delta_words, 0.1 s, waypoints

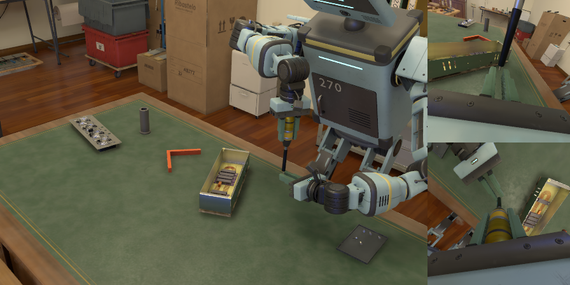R 237 660 1252, 1 100 -3, -95 0 -30, 32. L 243 802 1244, -57 18 80, 82 0 58, 12. Base. Camera 918, 1 48 88, 100 -2 0

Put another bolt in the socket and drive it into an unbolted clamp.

R up 9 tipaway 0 close 32 L right 1 near 1 tipnear 1 B500499500
